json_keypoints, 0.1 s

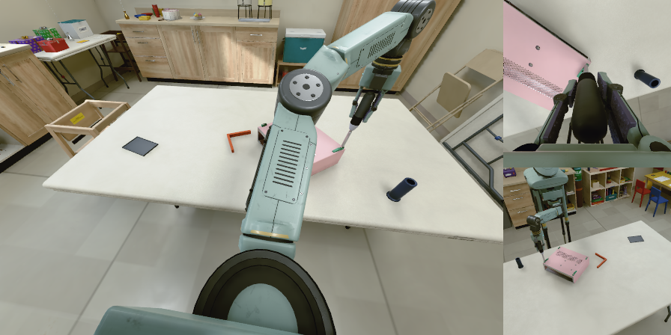R 802 -291 262, -1 -2 -100, -35 -94 3, 32. Base. Camera 233 11 574, 65 9 -75, 13 -99 0
{"arm": {"points": [803.6, -287.8, 381.5, 811.5, -266.2, 260.9, 793.5, -315.0, 262.2]}, "base": [0.0, 0.0, 0.000]}

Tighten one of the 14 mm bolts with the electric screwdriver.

{"arm": {"points": [803.7, -287.8, 380.7, 806.3, -281.4, 260.5, 799.3, -300.2, 261.0]}}
